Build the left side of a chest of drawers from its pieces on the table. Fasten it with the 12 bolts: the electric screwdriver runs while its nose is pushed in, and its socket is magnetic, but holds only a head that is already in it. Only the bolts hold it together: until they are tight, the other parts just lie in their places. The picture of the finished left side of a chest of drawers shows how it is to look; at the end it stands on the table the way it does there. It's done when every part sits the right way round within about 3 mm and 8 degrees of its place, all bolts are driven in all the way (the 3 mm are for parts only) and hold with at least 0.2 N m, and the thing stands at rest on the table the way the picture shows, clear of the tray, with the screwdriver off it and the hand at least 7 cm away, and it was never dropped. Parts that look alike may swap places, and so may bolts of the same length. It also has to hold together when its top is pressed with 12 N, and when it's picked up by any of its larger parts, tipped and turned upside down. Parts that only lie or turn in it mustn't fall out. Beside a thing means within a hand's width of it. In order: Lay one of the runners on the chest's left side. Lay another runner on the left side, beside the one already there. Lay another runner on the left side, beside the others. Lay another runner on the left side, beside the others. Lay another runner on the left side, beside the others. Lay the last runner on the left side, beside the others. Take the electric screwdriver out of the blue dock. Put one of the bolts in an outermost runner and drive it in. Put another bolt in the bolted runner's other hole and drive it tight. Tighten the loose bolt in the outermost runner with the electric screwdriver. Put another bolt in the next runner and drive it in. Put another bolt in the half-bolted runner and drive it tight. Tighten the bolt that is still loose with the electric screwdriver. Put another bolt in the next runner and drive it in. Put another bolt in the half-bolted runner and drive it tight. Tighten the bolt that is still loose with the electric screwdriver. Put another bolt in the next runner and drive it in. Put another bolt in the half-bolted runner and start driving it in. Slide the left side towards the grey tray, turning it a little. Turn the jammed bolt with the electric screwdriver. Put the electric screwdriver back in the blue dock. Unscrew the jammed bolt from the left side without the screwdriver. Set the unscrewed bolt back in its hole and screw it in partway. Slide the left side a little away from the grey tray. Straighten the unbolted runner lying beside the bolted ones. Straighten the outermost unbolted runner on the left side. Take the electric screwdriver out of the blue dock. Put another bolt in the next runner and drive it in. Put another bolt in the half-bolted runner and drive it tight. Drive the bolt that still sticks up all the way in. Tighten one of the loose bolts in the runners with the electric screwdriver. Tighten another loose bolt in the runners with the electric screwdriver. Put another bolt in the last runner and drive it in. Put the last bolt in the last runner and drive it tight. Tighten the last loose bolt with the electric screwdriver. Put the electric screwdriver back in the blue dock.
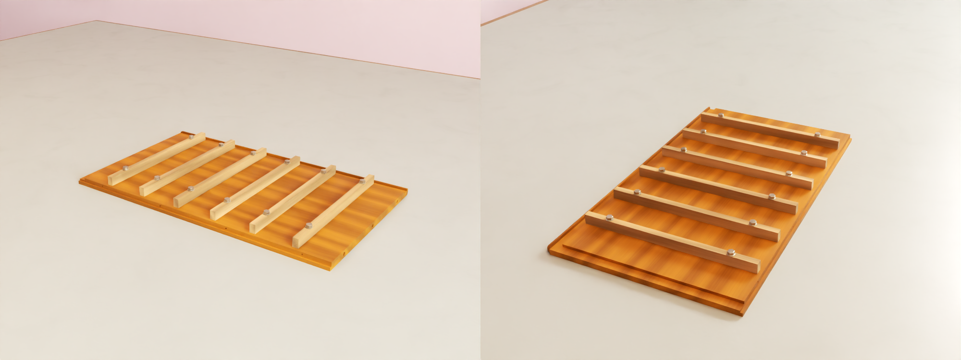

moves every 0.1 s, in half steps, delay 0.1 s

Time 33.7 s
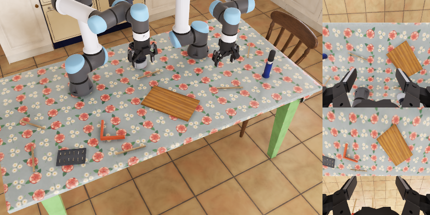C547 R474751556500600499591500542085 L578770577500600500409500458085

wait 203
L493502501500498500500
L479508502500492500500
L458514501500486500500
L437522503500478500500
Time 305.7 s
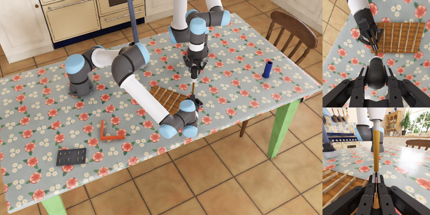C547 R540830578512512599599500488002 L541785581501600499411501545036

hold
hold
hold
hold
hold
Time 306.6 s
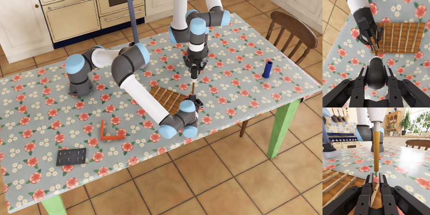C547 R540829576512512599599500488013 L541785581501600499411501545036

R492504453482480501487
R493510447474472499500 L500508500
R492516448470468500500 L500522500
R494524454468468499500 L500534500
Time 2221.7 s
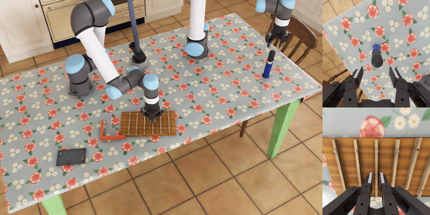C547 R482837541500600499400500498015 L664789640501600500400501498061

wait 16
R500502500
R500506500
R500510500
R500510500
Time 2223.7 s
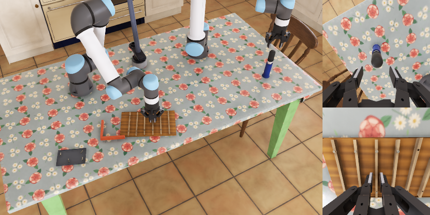C547 R482838541500600500400500498015 L664789640501600500400501498061

R500508500
R500508500
R500508500
R500508500
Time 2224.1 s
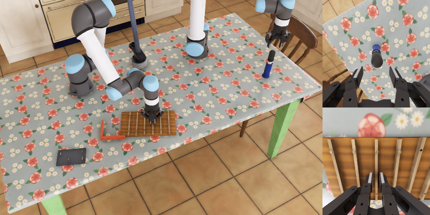C547 R482840541500600500400500498015 L664789640501600500400501498061

R500506500
hold
hold
R500500500500500500485
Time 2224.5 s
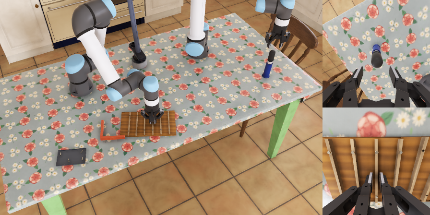C547 R482841541500600500400500498015 L664789640501600500400501498061

hold
hold
hold
hold
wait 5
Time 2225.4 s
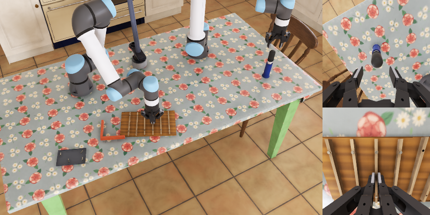C547 R482841541500600499400500498005 L664789640501600500400501498061

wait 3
R502500501
R507498505
R512498512
R518498519
R521498522
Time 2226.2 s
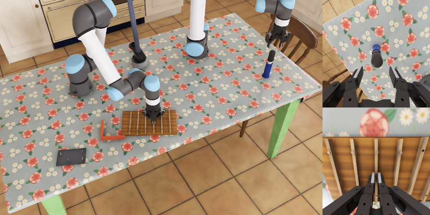C547 R484841543500600499400500498005 L664789640501600500400501498061

R523500523
R523500523
R522500525
R519500521
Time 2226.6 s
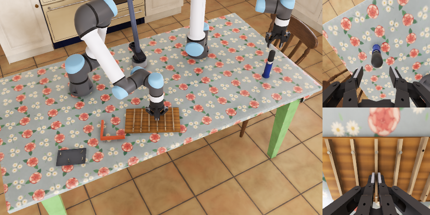C547 R489841548500600499400500498005 L664789640501600500400501498061

R515500515
R513500515
R510500511
R508500508
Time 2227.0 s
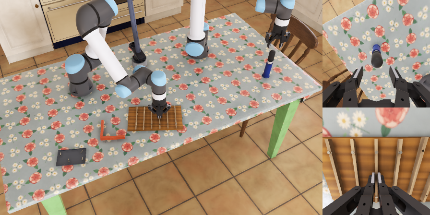C547 R492841551500600499400500498005 L664789640501600500400501498061

hold
R501500503
hold
hold
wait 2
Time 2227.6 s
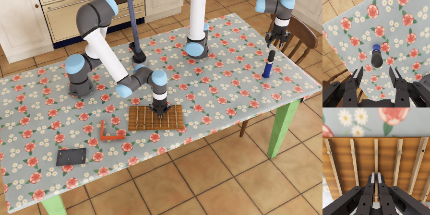C547 R493841552500600499400500498005 L664789640501600500400501498061

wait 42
R500500500500500500514
R500500500500500500510
hold
hold
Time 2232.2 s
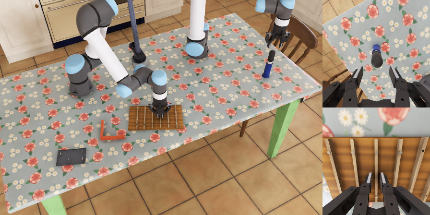C547 R493841552500600499400500498015 L664789640501600500400501498061

hold
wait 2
R500490500
R500478500500500500503
R489464500
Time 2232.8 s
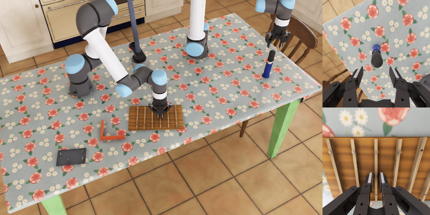C547 R493840552500600499400500498016 L664789640501600500400501498061

R472454499502502501496
R451460496
R426482494500502500500
R421500496500502500500
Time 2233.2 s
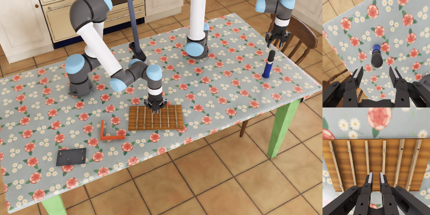C547 R485831552501600500400501499014 L664789640501600500400501498061

R430508495
R452512499
R474514499
R487512499
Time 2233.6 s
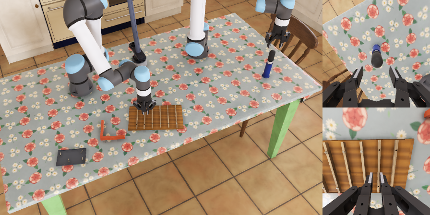C547 R472833551501600500400501500014 L664789640500600500400500498061

hold
hold
hold
R500500500500502500500
hold
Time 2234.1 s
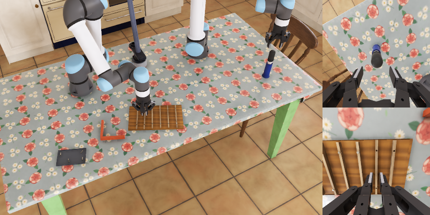C547 R471834551501600500400501500014 L664789640501600500400501498061

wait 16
R500502500
R500512500
R500520500
R500524500
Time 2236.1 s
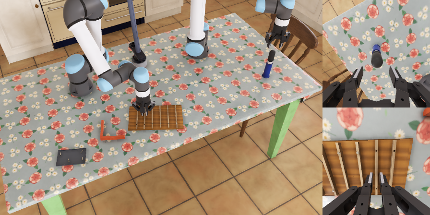C547 R471835551501600500400501501014 L664789640501600500400501498061

R500522500
R498520499
R498514499
R500506500
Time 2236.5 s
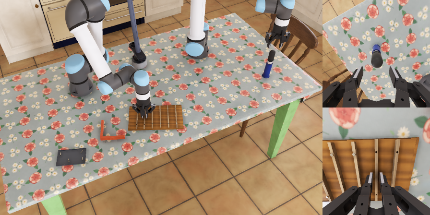C547 R471840551500600500400500501014 L664789640501600500400501498061

hold
hold
R500500500500500500485
hold
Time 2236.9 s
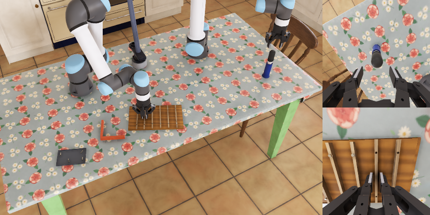C547 R471841551501600500400501501014 L664789640501600500400501498061

hold
hold
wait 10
R499496502
R497496503500498500500
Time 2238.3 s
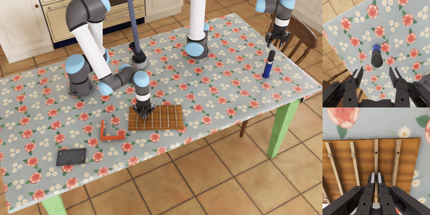C547 R471841551501600500400501501005 L664789640501600500400501498061

R496498505500496500500
R496500505500496500500
hold
hold
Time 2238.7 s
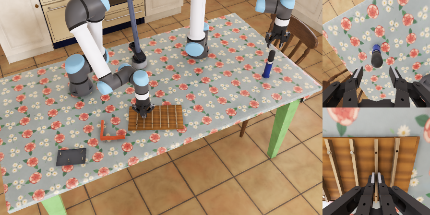C547 R470841552501600500400501498005 L664789640501600500400501498061

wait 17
R501500498
hold
R501502498
R500502500
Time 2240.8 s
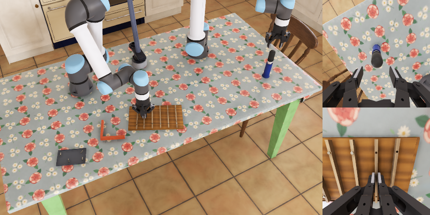C547 R470841551501600500400501498005 L664789640501600500400501498061

R500502500
R500502500
R500504500
hold
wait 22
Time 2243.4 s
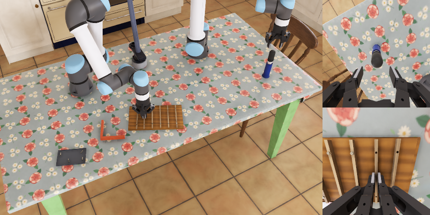C547 R470841551501600499400501498005 L664789640501600500400501498061

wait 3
R500502500500500500514
R500502500500500500510
hold
hold
R500500500
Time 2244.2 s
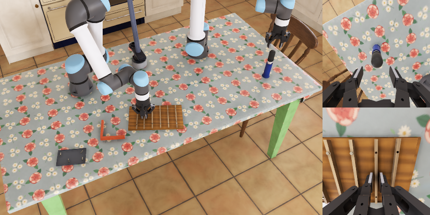C547 R470842551501600499400501498016 L664789640501600500400501498061

hold
R500496500
R500486500
R497472501500500500503
R488456501500500500503
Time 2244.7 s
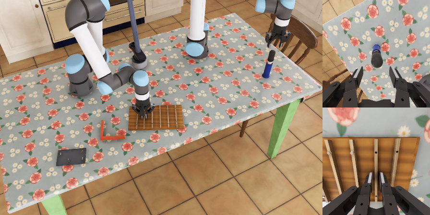C547 R470840551501600499400501498016 L664789640501600500400501498061

R477450498500502500495
R460472498
R453502497502502501500
R466516498
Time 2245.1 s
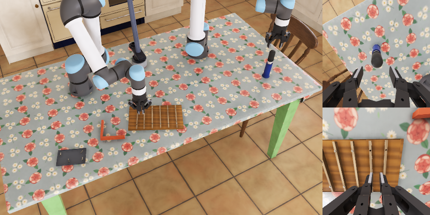C547 R465832551501600499400501499015 L664789640501600500400501498061

R485516500
R494510499
hold
R500500500
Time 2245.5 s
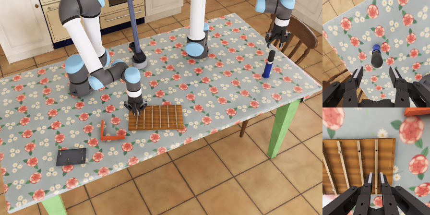C547 R460835551501600500400501500015 L664789640501600500400501498061

hold
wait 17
R500502500
R500512500
R500520500
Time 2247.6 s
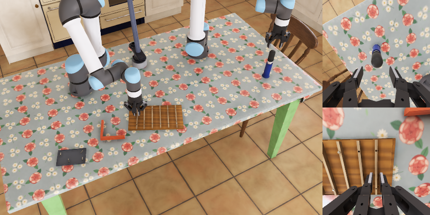C547 R460835551501600500400501500015 L664789640501600500400501498061

R502522501
R502520501
R500518500
R498514499
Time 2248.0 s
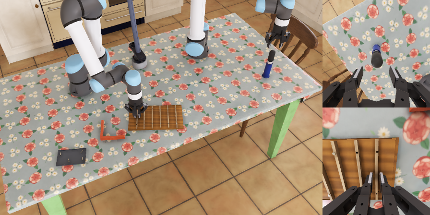C547 R460840551501600500400501500015 L664789640501600500400501498061

hold
R500502500
R500500500500500500485
hold
